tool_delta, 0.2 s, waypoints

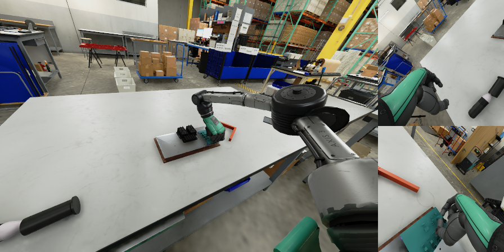R 172 403 470, 2 100 4, 78 1 -63, 0, tips 17 34 106, 19 54 108, 6 45 63, -10 43 56, -22 42 50. L -468 151 102, 0 100 0, 20 0 -98, 21, tips 15 -22 124, 15 -72 126, 6 -44 74, -10 -41 66, -22 -39 59. Base. Head -28 22. Camera 438, 7 58 81, 99 -12 0

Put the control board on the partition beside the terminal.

R500500502500500500502t500498500i500501500m500500500r500499500l500500500 L500500500500500500499t501500500i500500500m500500500r500500499l500500500 B500500500
